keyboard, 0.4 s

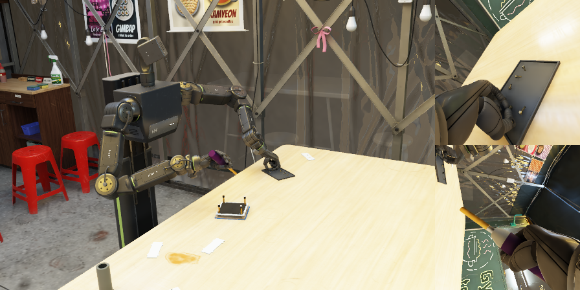R 19 651 1709, 83 35 -42, 54 -65 53, 0, tips 13 39 102, 18 43 103, 4 38 101, -10 41 103, -23 39 90. L 229 838 2109, 1 100 0, -100 1 -8, 0, tips 15 -33 89, 16 -46 90, 6 -37 58, -8 -34 51, -18 -33 47. Base. Camera 837, -1 31 95, 100 5 0

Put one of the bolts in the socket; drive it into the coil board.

L> r1 thumb 0 1 1 index 0 -1 1 middle -1 0 1 ring 0 0 2 little 1 0 3
